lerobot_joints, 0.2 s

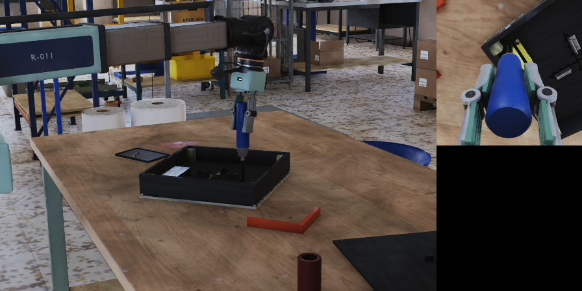R joints -13 90 137 137 0 -101 -1, 723 158 197, -18 -3 -98, -25 97 1, 31. Torso joints 685. Base. Camera 16 -1396 583, 37 90 -25, 92 -39 -2
{"j1.pos": -13.2, "j2.pos": 90.4, "j3.pos": 136.6, "j4.pos": 136.6, "j5.pos": 0.1, "j6.pos": -100.8, "j7.pos": -1.3, "grip.pos": 33, "t1.pos": 685.0, "forward.pos": 0.0, "left.pos": 0.0, "turn_left.pos": 0.0}

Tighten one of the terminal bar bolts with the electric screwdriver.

{"j1.pos": -13.2, "j2.pos": 90.2, "j3.pos": 135.6, "j4.pos": 135.6, "j5.pos": -0.4, "j6.pos": -99.8, "j7.pos": -1.3, "grip.pos": 22, "t1.pos": 684.8, "forward.pos": 0.0, "left.pos": 0.0, "turn_left.pos": 0.0}
